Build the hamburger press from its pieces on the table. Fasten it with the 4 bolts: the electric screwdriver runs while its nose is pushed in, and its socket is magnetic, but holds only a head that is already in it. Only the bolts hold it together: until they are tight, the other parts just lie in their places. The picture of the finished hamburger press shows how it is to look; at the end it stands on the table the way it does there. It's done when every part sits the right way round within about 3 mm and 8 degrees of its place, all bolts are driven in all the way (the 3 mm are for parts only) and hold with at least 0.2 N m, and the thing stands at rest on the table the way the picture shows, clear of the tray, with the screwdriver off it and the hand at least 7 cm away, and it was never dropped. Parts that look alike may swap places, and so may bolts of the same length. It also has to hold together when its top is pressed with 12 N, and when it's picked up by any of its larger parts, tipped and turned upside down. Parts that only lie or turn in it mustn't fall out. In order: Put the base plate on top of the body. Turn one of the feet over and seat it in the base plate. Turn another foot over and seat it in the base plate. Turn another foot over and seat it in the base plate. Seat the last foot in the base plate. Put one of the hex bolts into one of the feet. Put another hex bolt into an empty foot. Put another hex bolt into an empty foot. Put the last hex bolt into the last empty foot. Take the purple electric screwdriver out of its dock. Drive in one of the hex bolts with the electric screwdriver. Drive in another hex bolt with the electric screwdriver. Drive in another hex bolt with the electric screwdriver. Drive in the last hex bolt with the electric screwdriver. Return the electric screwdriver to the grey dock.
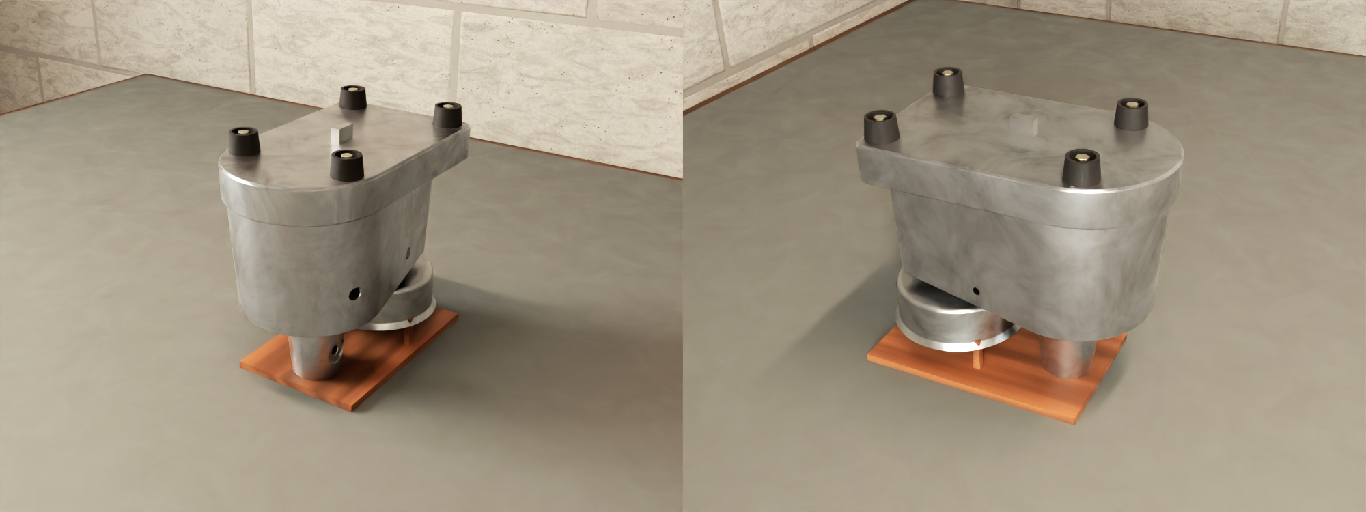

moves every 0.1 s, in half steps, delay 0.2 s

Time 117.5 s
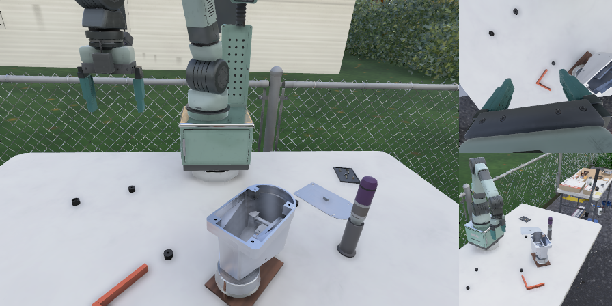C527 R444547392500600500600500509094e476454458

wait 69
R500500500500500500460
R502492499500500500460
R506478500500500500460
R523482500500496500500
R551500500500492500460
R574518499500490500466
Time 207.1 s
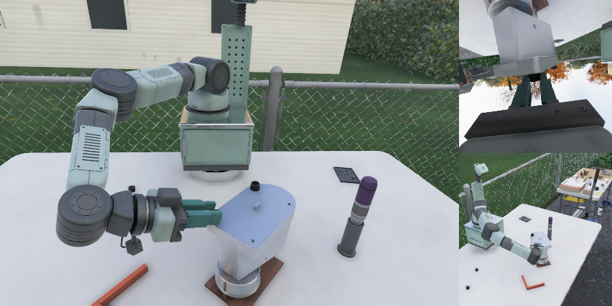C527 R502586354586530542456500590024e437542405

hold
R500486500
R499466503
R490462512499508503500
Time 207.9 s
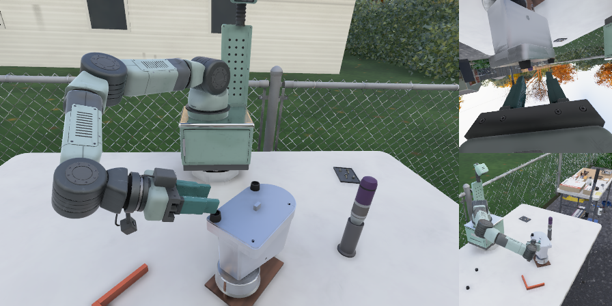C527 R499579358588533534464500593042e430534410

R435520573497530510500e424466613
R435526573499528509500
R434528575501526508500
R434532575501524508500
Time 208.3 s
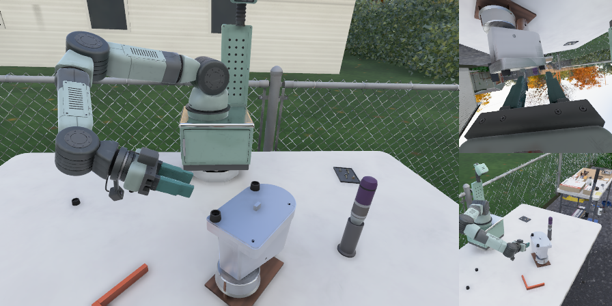C527 R485582373591540512487500599042e411525433

R438534574499522509500
R437536572501522508500
R434538571501522508500
R435540568501522508500
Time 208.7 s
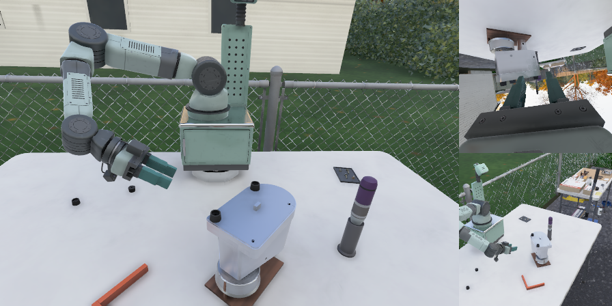C527 R471589390589546495506500600042e402520457

R436542570503522508500
R438542569503522508500
R438542569503522508500
R439544571503522508500
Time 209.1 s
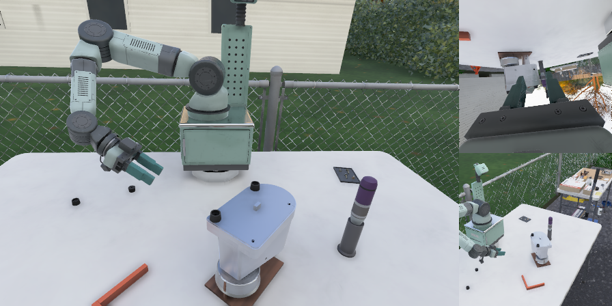C527 R457598405584551480523500597042e399519478

R440544569503522508500
R437546566503524508500
R435550566503526509500
R436552564505528509500
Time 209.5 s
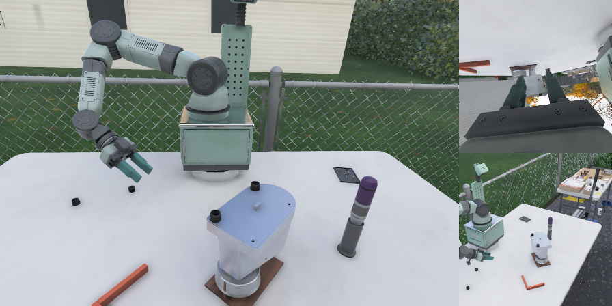C527 R443608420576555466540500592042e400519497

R440554562507530508500
R450554555507528508500
R459550545505524507500
R472542529504516505500
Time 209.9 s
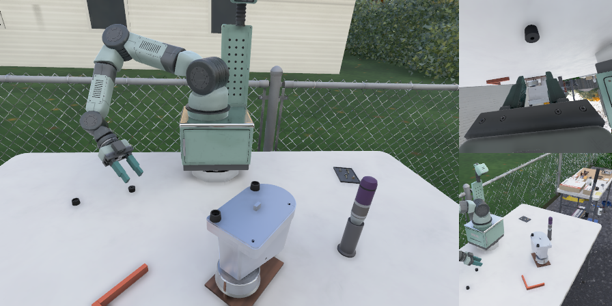C527 R429620435564561453560499580042e404522513

R485534516
R496520506501502502500
hold
hold
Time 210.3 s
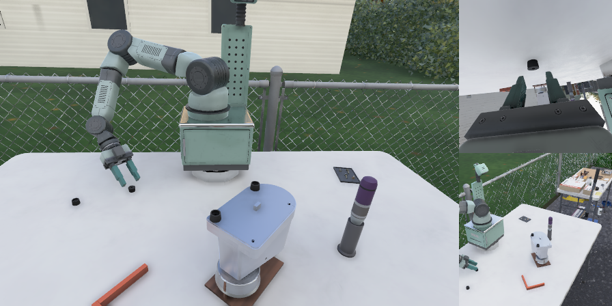C527 R424628440557564449567500574042e405527519

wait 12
R500502500
R498512501
R497524499
R497526499
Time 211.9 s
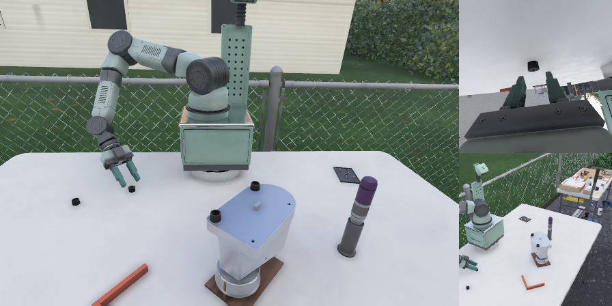C527 R424629440557564449567500574042e405527519

R500522500
R501514502
hold
R500500500
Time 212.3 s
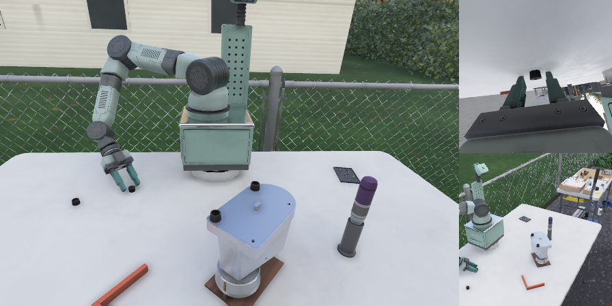C527 R424634440557564448567500574042e404532518

R500498500500500500460
R500500500500500500460
R500500500500500500462
hold
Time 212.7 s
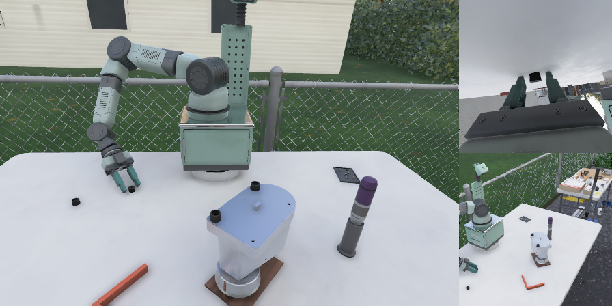C527 R424634440557564448567500574038e404532518

hold
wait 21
R500496500503500503500
R500488500508500510500
R500488500514500516500
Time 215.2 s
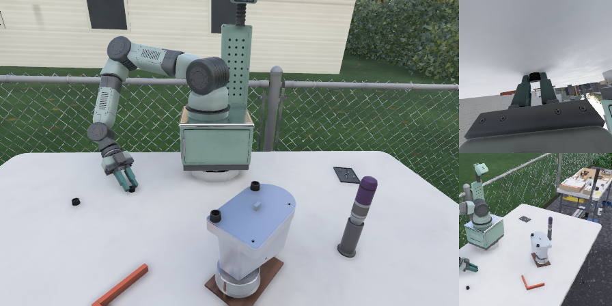C527 R424634440557565449567500574022e404532518

R500494500521500522500
R500500500524500525500
R500502500527500526500
R500502500525500527500
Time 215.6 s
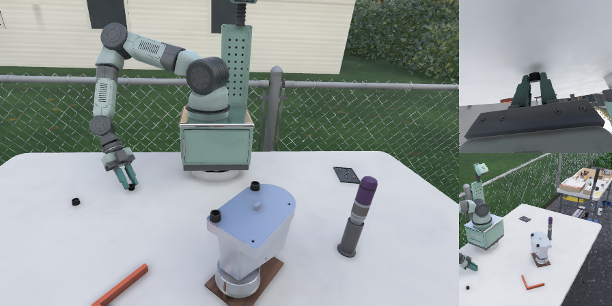C527 R424633440547578458567500574022e404521511

R502500499525500527500
R502502499525500527500
R502502499525500527500
R502500499527500526500
